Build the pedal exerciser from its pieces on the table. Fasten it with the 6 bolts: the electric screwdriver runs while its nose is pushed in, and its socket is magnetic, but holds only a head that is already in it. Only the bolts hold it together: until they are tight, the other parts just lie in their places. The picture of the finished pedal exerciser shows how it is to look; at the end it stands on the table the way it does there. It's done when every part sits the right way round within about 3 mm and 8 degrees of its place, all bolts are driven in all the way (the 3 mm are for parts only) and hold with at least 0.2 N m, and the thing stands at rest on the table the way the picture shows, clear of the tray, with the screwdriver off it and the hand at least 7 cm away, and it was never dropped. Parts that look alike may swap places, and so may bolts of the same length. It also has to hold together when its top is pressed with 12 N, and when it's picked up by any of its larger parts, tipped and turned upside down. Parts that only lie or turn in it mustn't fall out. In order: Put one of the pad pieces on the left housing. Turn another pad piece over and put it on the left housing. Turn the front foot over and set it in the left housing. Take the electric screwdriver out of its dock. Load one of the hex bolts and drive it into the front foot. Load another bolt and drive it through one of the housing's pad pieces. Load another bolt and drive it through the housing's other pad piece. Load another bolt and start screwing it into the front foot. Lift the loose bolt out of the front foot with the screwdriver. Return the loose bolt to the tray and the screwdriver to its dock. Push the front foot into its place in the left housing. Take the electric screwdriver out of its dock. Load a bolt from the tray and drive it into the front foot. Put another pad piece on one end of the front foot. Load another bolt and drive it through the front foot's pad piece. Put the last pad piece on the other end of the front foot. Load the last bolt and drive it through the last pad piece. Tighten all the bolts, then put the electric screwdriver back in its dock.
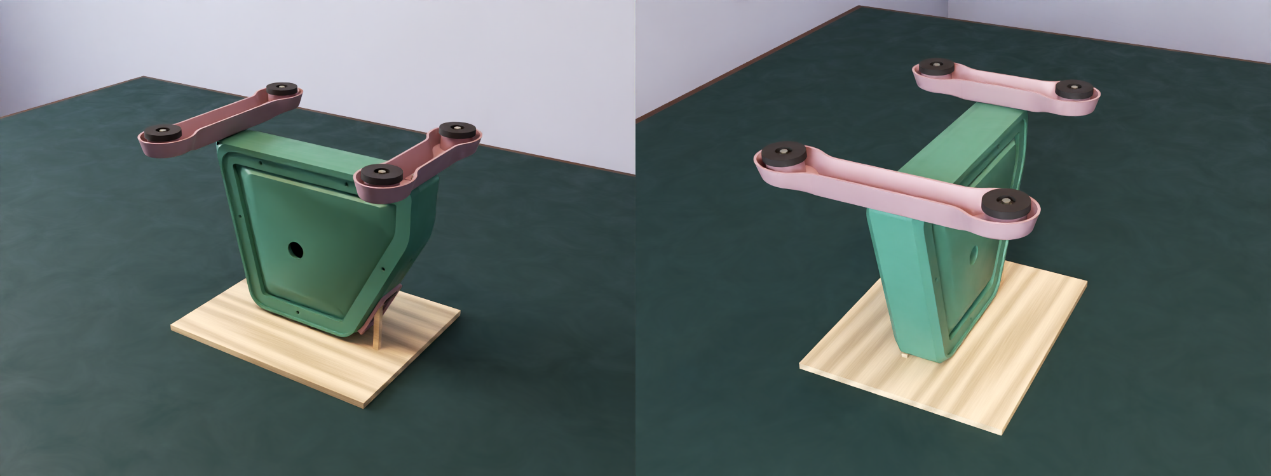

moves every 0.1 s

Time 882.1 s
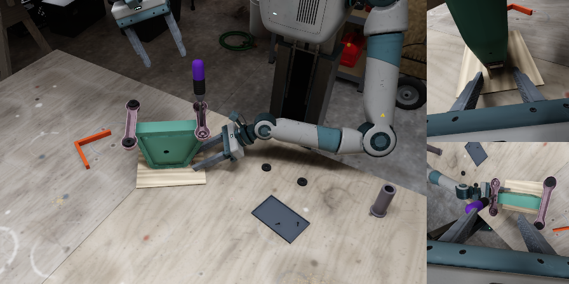C544 R471639475532595500405532497089e425601552 L485738476415553494493500600066e626704469

R533500497500497517500
R534501497500497518500
R535502498500497518500
R531503498499497516500
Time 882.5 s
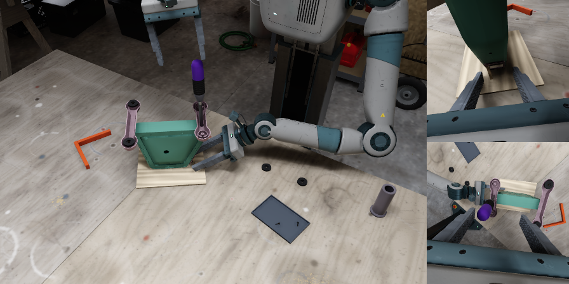C544 R481639474513599500401513494100e430595544 L485738476415553494493500600066e626704469

R527502498499498513500
R518502498500498509500
R511501499500499506500
hold
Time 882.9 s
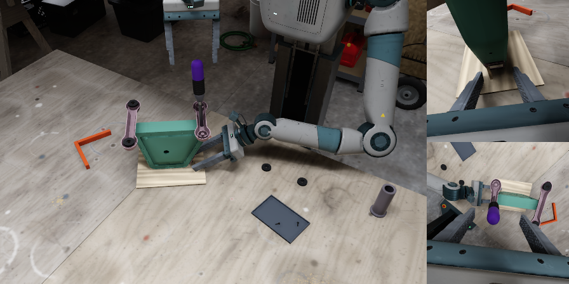C544 R489640474500600500400500492100e435590537 L485738476415553494493500600066e626705469

hold
hold
hold
hold
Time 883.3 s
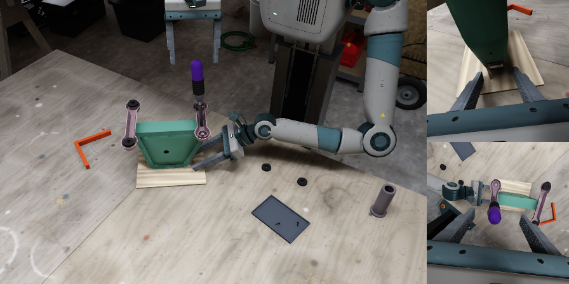C544 R489639474499600500400499492100e435590537 L485738476415553494493500600066e626704469

hold
hold
hold
hold
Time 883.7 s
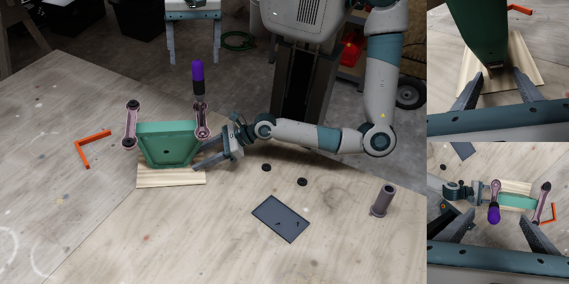C544 R489639474499600500400499492100e435590537 L485738476415553494493500600066e626704469

hold
hold
hold
hold
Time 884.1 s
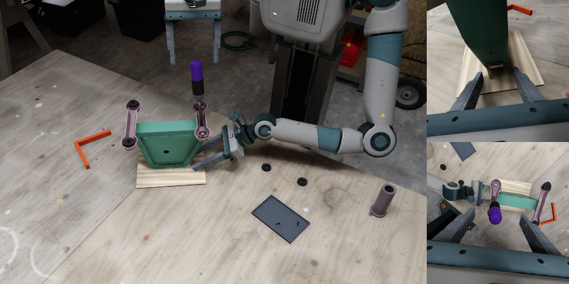C544 R489639474499600500400499492100e435590537 L485738476415553494493500600066e626704469

hold
hold
hold
hold
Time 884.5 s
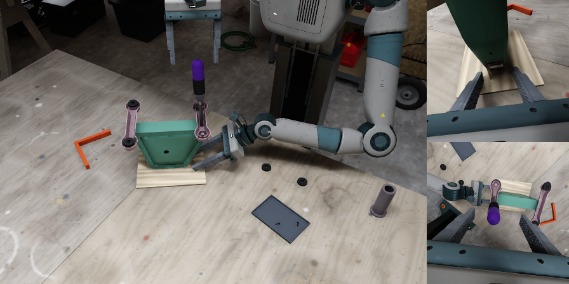C544 R489639474499600500400499492100e435590537 L485738476415553494493500600066e626704469

hold
hold
hold
hold
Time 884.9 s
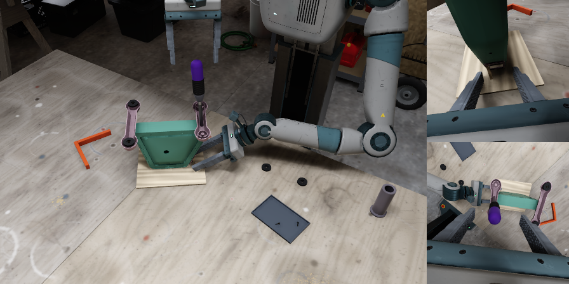C544 R489639474499600500400499492100e435590537 L485738476415553494493500600066e626704469

hold
hold
hold
hold
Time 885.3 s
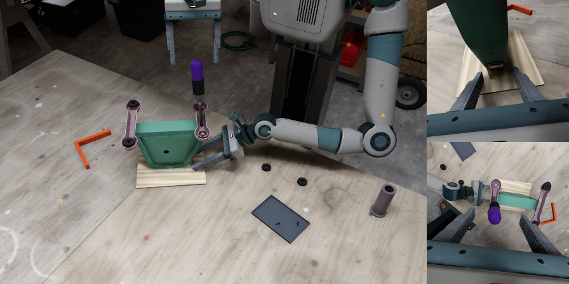C544 R489639474499600500400499492100e435590537 L485738476415553494493500600066e626704469

hold
hold
hold
hold
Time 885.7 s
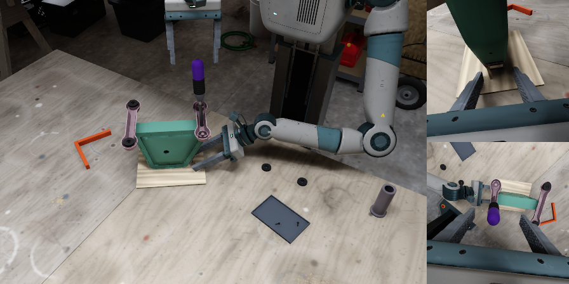C544 R489639474499600500400499492100e435590537 L485738476415553494494500600066e626704469

hold
hold
hold
hold
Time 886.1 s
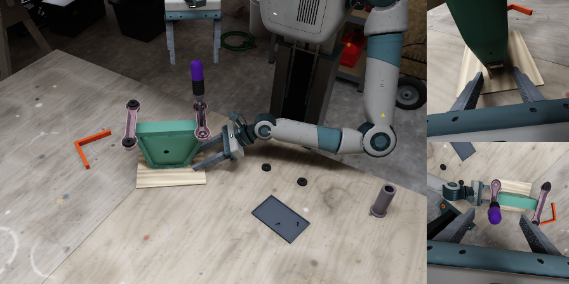C544 R489639474499600500400499492100e435590537 L485738476415553494494500600066e626704469

hold
hold
hold
hold
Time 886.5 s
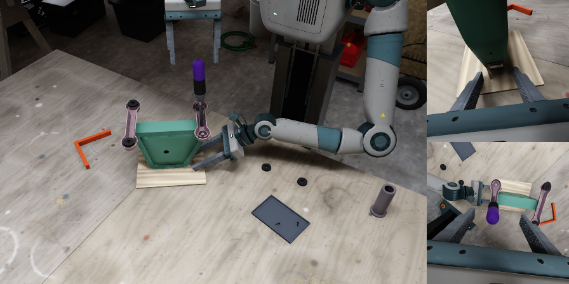C544 R489639474499600500400499492100e435590537 L485738476415553494494500600066e626704469

hold
hold
hold
hold
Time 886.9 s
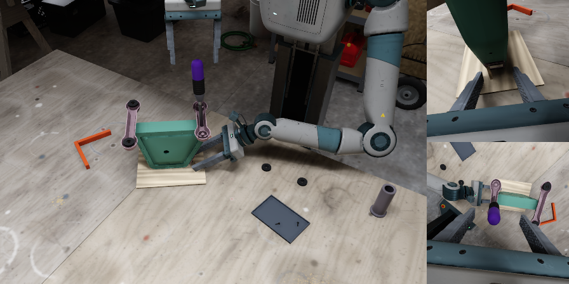C544 R489639474499600500400499492100e435590537 L485738476415553494493500600066e626704469

hold
hold
hold
hold
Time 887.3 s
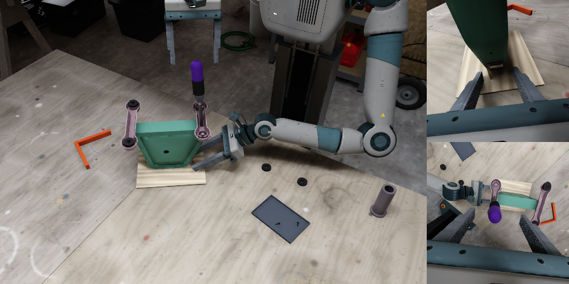C544 R489639474499600500400499492100e435590537 L485738476415553494494500600066e626704469

hold
hold
hold
hold
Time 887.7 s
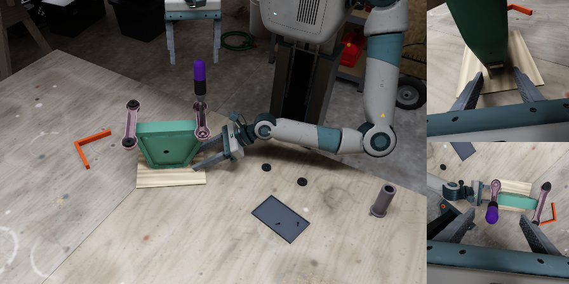C544 R489639474499600500400499492100e435590537 L485738476415553494494500600066e626704469

hold
R499501500500500500480
R500503501500500499500
R501505503499500499500
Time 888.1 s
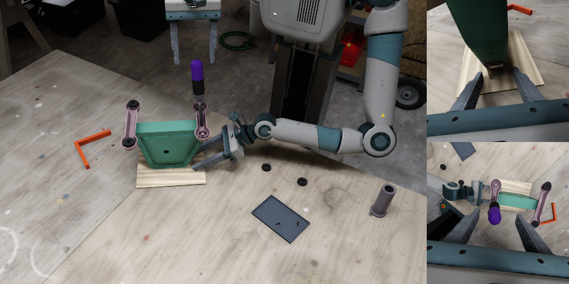C544 R490640474500600500400500492080e435590537 L485738476415553494494500600066e626704469

R502510506497500497500
R503516509495500497490
R502521510494500496500
R502525509495500496500e487516516
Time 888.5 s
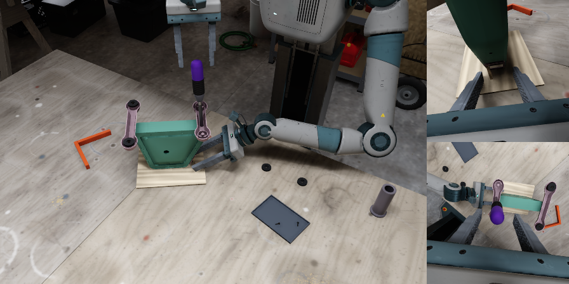C544 R491644476502600495400502491070e432593540 L485738476415553494493500600066e626704469

R502528506
R502529502498500498500
R501530500
R500530498
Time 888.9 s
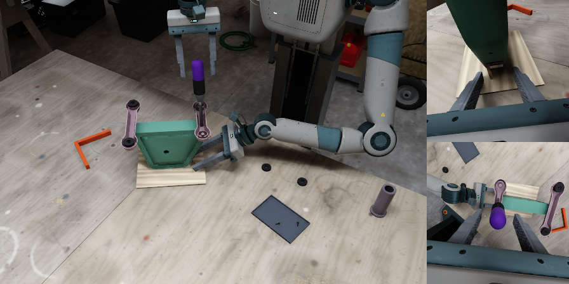C544 R491653478505600492400504491070e430599543 L485738476415553494493500600066e626704470

R500530499
R500530498
R501525499
R500519499
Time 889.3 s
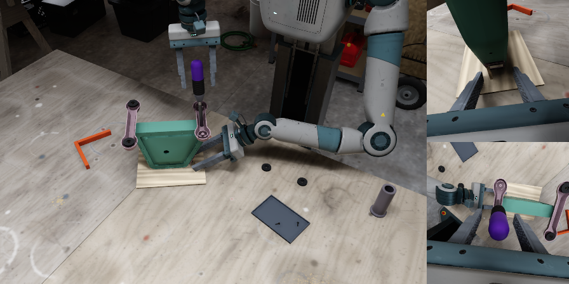C544 R492662478505600492400504491070e429604543 L485738476415553494493500600066e626704470

R500511499
hold
hold
hold
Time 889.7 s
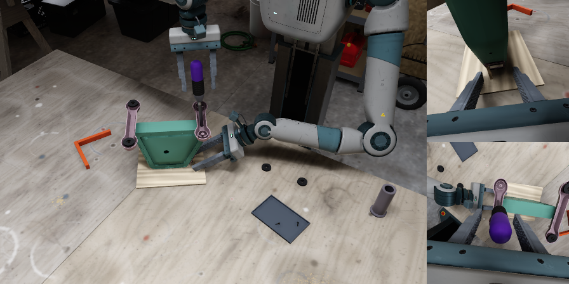C544 R492664477505600492400504491070e429606542 L485738476415553494493500600066e626704470

R499500500500500500460
R499500500500500500460
R499500500500500500460
R500500500500500500467
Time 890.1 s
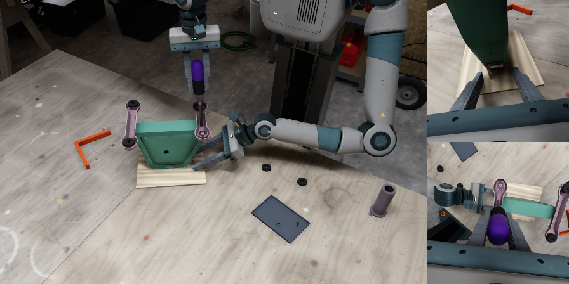C544 R492664477505600492400504491033e429606542 L485738476415553494493500600066e626704470

hold
hold
hold
hold
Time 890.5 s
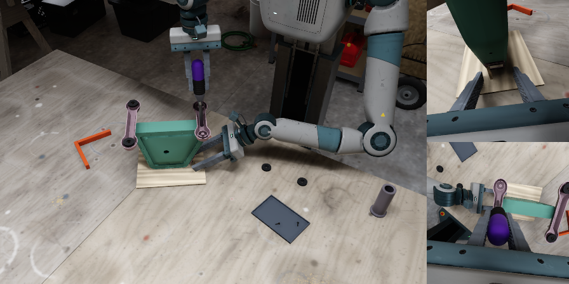C544 R492664477504600492400504491033e429606542 L485738476415553494493500600066e626704470

R499500500
hold
hold
hold
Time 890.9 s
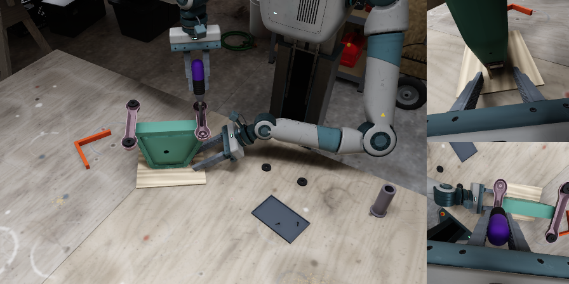C544 R492664477505600491400504491033e429606542 L485738476415553494493500600066e626704470

hold
hold
hold
hold
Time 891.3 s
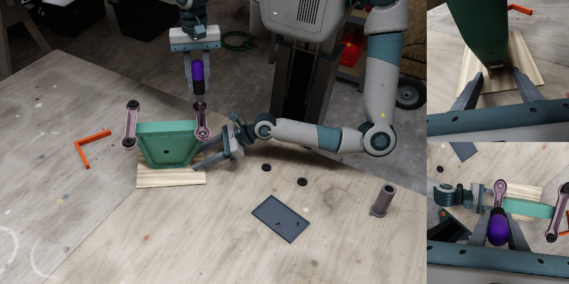C544 R492664477504600491400504491033e429606542 L485738476415553494493500600066e626704470

hold
R499499500
R499499500502500499500
hold
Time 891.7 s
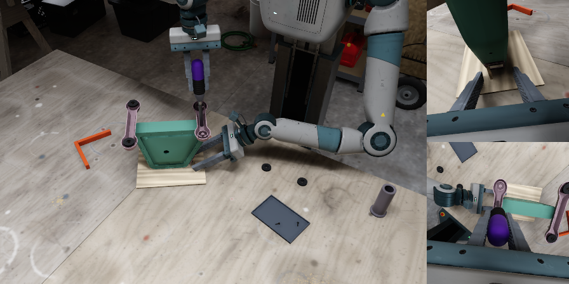C544 R492664477505600491400504491033e429606543 L485738476415553494493500600066e626704470

hold
hold
hold
hold
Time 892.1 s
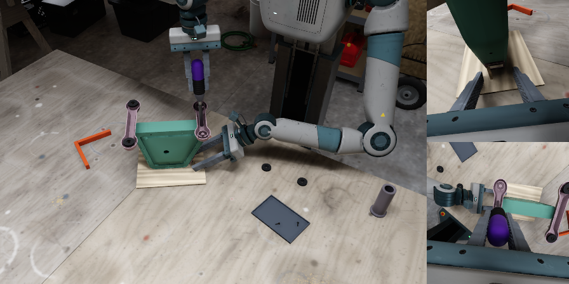C544 R492664477505600492400504491033e429606542 L485738476415553494493500600066e626704470

hold
R500500499503500500500
R503500495506500503500
R505502491510500505500
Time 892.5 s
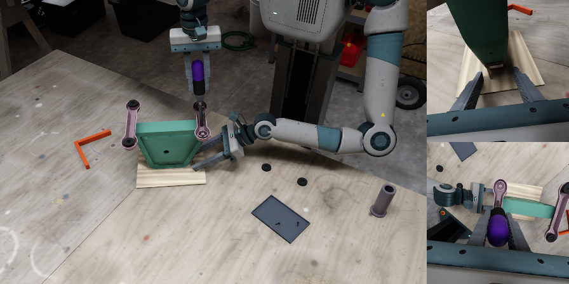C544 R492664476503600494400503492033e430606541 L485738476415553494493500600066e626704470

R505504492
R502507494
R500509498
R499509499
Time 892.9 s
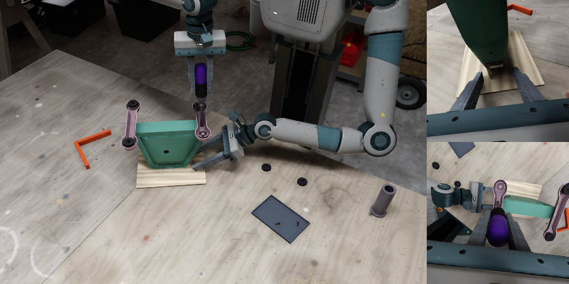C544 R493665475500600499400500491033e433605535 L485738476415553494493500600066e626704470

R499508499
hold
hold
R499506499501501497500
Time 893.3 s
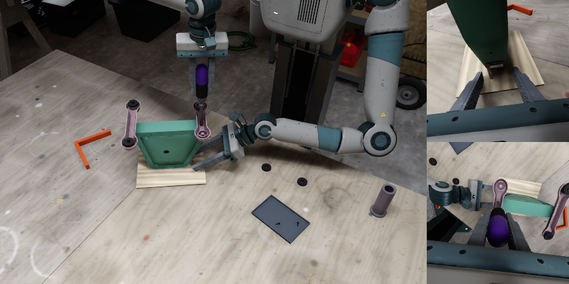C544 R494665474498600502400499490032e435604533 L486738476415553494493500600066e626704470

hold
R498505501
R499501501
R500497500
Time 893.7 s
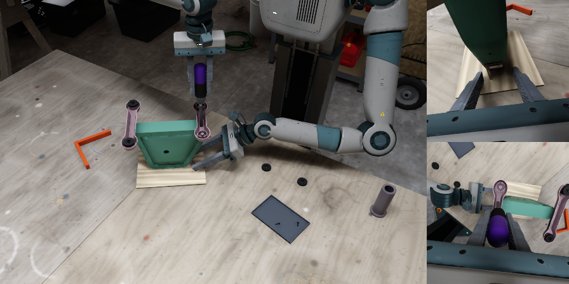C544 R493665475499600498400499491033e433605535 L485738477415553494493500600066e626704470

R501496499
R500498499
hold
hold
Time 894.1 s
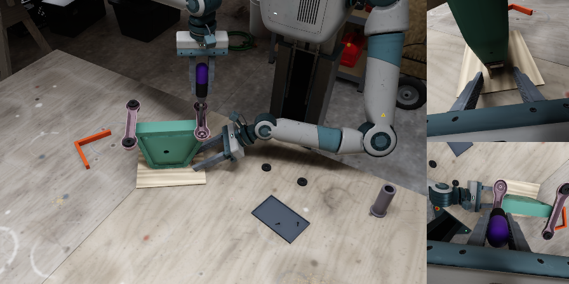C544 R494664474497600500400497491033e435603533 L486738476415553494493500600066e626704470

hold
hold
hold
hold
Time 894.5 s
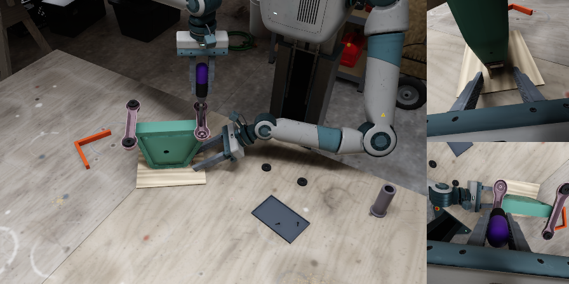C544 R494664474497600500400497491033e435603533 L486738476415553494493500600066e626704470

hold
hold
hold
hold
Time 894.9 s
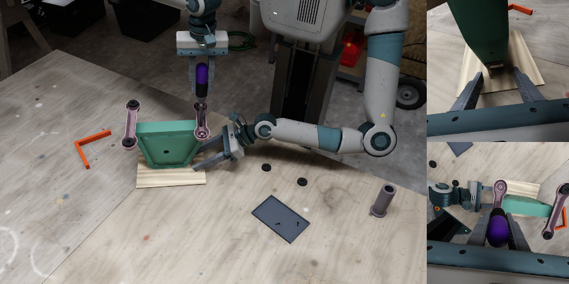C544 R494664474497600500400497491033e435603533 L485738476415553494493500600066e626704470

hold
hold
hold
hold
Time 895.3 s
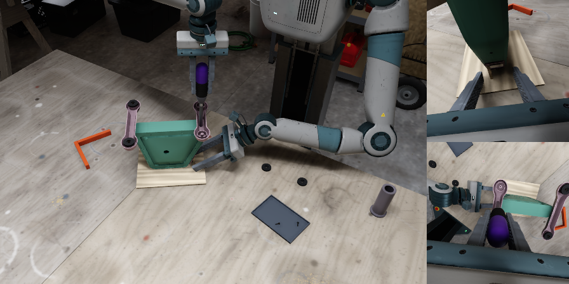C544 R494664474497600500400497491033e435603533 L485738476415553494493500600066e626704470

hold
R499501501
R499504500
R499506500
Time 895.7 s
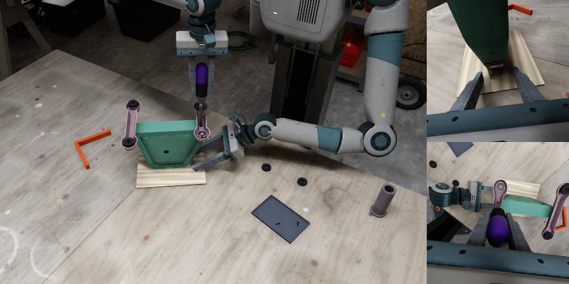C544 R493664474497600500400497491033e434604533 L485738476415553494493500600066e626704470

R499508500e498504504
Le495503501
hold
R499505500
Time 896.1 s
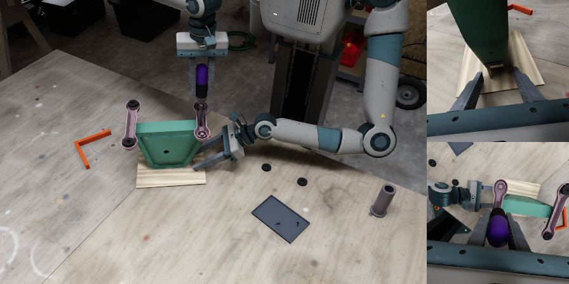C544 R493665474497600500400497491033e435603533 L486738476415553494493500600066e626705469

hold
hold
hold
R498502502
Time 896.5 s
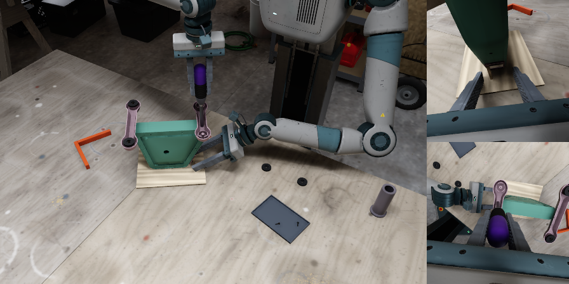C544 R493665475501600498400500491033e433604535 L485738477415553494493500600066e626705469

R500497501
R500495500
R499496500
hold
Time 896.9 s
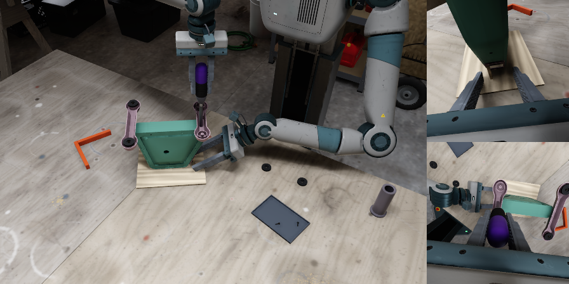C544 R493664474498600499400498491033e434602534 L485738476415553494493500600066e626705470

R499497501
hold
hold
hold
